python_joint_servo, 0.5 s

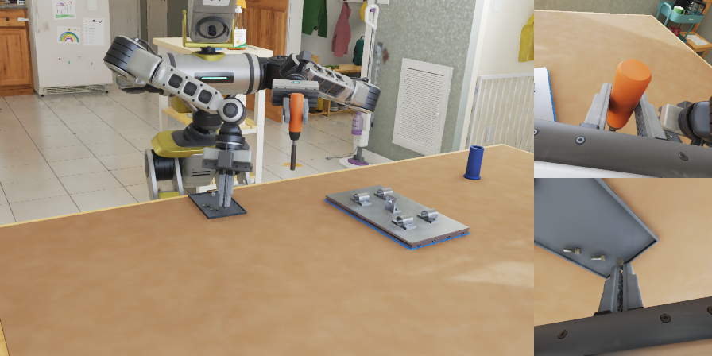R joints 110 14 -123 81 -87 67 -87, 556 -92 793, 31 -16 -94, 46 89 0, 3. L joints 80 41 -65 120 37 -71 57, 542 80 982, 86 -31 -39, -34 -94 0, 30. Torso joints 246. Base. Camera 1709 -435 1285, -88 34 -34, 34 94 4
right.servo_j([1.923, 0.237, -2.141, 1.416, -1.511, 1.169, -1.519])
right.gripper.move(0.003)
left.servo_j([1.394, 0.718, -1.128, 2.095, 0.647, -1.233, 0.999])
left.gripper.move(0.030)
torso.move(0.246)
base.move(0.000, 0.000, 0.000)

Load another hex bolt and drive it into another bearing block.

right.servo_j([1.930, 0.238, -2.136, 1.414, -1.503, 1.179, -1.526])
right.gripper.move(0.000)
left.servo_j([1.396, 0.689, -1.131, 2.103, 0.634, -1.261, 1.019])
left.gripper.move(0.020)
